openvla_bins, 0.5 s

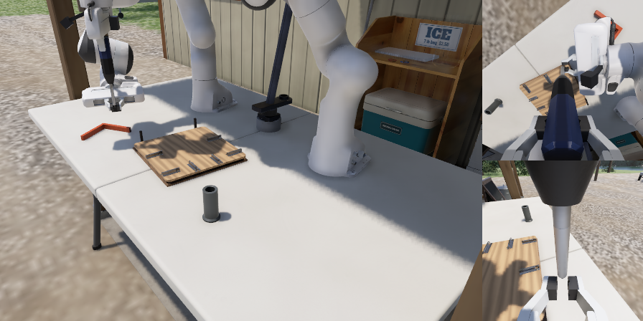R -420 -180 1193, 29 66 -69, -95 15 -26, 12. L -416 -350 1085, 0 87 49, -14 -48 87, 33. Camera 587, 0 -88 -48

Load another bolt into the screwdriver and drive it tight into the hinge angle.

126 123 133 128 128 128 37 128 128 128 128 128 128 0
